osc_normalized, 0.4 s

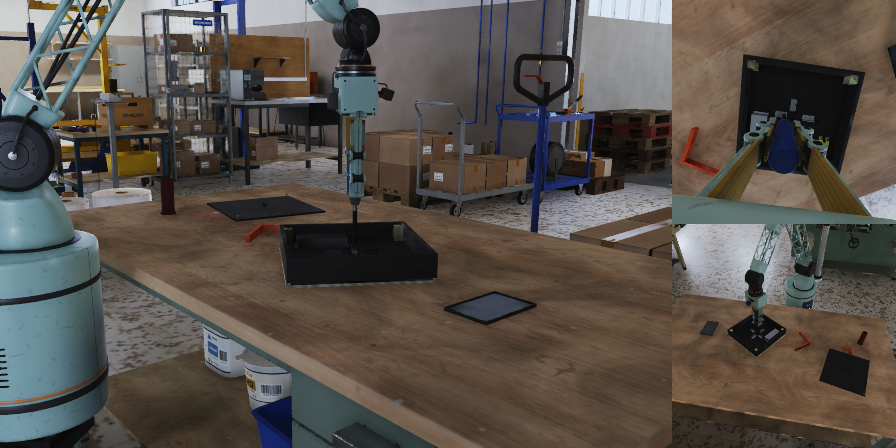R 332 -614 175, 0 0 -100, -96 -28 0, 31. Base. Camera -1141 -808 419, 96 15 -22, 16 -99 0

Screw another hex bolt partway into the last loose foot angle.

[-0.006, 0.004, -0.015, 0.000, 0.000, 0.000, 0.76, 0.000, 0.000, 0.000]
